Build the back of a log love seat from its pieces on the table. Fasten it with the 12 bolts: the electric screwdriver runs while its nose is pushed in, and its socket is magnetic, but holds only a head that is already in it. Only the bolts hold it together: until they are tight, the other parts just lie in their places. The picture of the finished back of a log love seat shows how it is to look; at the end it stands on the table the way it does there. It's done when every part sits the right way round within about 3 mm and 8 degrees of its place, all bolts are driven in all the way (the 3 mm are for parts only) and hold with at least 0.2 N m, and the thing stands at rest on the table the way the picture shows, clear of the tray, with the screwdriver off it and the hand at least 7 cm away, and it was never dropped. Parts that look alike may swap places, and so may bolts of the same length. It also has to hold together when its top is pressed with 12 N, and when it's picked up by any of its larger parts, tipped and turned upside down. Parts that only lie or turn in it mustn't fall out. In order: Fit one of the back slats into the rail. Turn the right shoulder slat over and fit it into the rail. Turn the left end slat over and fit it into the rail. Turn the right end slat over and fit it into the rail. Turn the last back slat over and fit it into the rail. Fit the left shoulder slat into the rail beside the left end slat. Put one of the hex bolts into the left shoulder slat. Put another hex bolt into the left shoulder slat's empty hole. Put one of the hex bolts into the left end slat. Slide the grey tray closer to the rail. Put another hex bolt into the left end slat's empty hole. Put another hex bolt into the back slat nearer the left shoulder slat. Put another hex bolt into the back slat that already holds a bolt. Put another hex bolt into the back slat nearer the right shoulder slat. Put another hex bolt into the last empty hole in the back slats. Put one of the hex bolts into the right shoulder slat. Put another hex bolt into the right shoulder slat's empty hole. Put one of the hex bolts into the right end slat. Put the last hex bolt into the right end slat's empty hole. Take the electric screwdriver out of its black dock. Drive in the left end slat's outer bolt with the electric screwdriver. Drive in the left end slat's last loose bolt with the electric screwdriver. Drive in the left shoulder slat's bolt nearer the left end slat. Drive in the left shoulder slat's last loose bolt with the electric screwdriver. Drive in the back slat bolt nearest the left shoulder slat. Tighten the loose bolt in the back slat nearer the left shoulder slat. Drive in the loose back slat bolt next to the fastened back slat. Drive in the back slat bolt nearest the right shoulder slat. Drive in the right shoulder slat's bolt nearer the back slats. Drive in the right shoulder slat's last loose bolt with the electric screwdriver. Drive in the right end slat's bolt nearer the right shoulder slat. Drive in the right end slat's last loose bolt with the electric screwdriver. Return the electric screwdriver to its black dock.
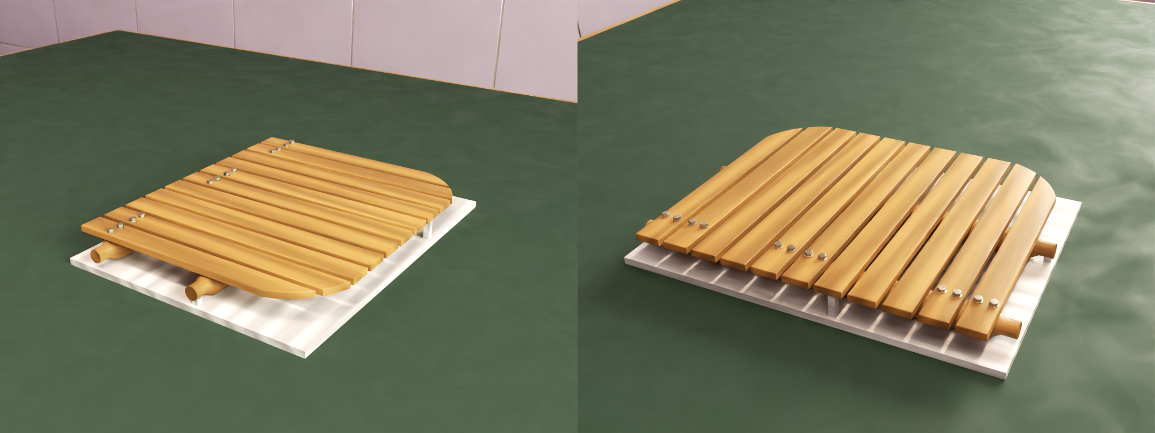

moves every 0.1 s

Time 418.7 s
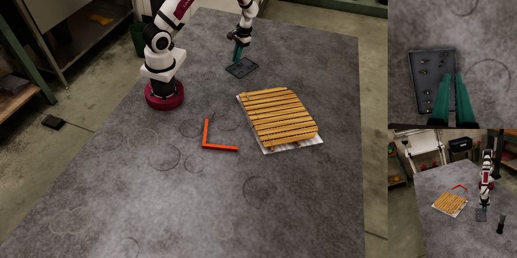C551 R550674497488599499449495586008

R498491480497524516506
R497493480497527519500
R496494482498529520507
R496495485499529521500
R497496488500529522506
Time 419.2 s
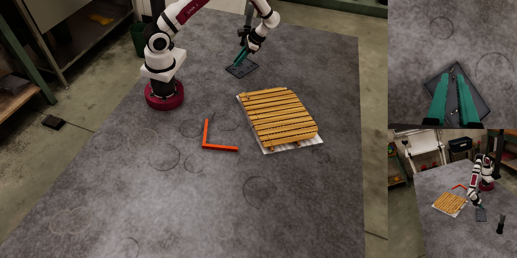C551 R549671488458590509497488599015

R499496491501528522500
R502496493502528522500
R505497494504527521500
R507500495505526521500
R508504496504522518500
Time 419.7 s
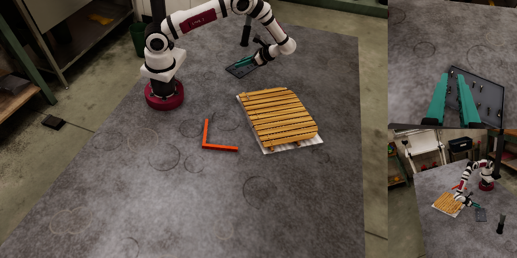C551 R551669484437564545554495584016

R509507497504518514500
R507509498503513510500
R505510499502508507500
R503510500502504503500
R501508500
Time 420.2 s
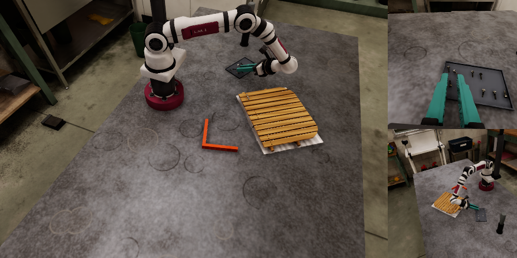C551 R554674483438552559568500573016

R500504500
hold
R500501500
hold
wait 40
R499501500500499500494
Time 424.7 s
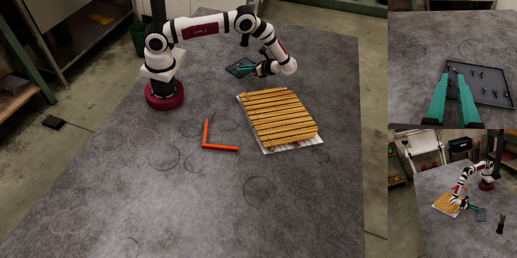C551 R554675483438552558568499573016

R499503499499497500500
R499506499499496500500
R498508500500495500500
R498508500501496500500
R500506500
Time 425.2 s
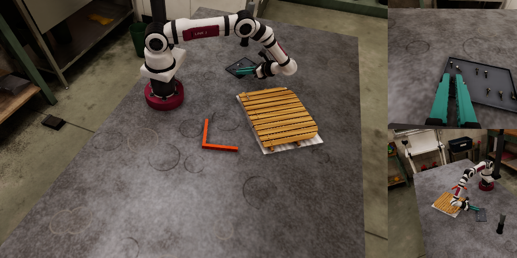C551 R554679483434552554563500578010

R500504500
R500503500
hold
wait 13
R500501500499500500497
hold
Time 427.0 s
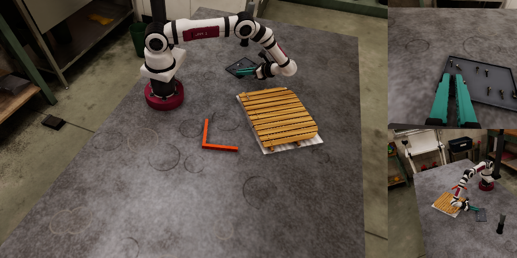C551 R554679483434552554563500578007

hold
hold
R499501500500500500497
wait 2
R500501500
hold
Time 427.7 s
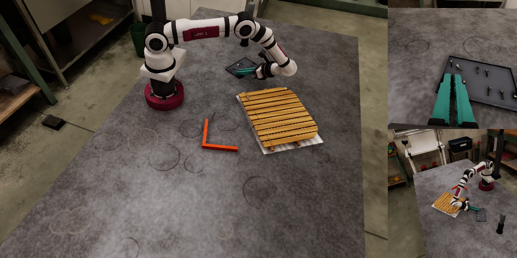C551 R554679483434552554563500578006

hold
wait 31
R500499500
R500496500
R499491498498500499500
R498486496495499500500
